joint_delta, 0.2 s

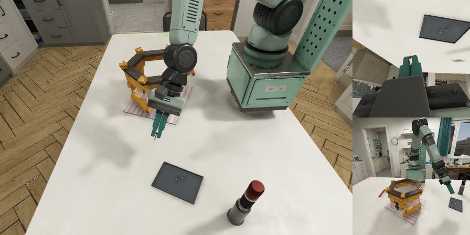R joints -12 44 24 118 7 -10 118, 432 295 162, 34 46 -82, -94 24 -25, 6. Camera 395 648 584, -4 -70 -72, -100 7 -1

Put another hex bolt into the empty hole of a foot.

R459441410468508622468494
